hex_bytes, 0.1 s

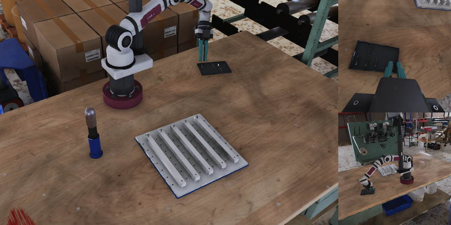R 190 923 1476, -1 81 -58, -96 -17 -22, 12. Camera 968, 2 65 76, 100 -3 0

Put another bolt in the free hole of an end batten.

7DC7F58287F880E81CDA5
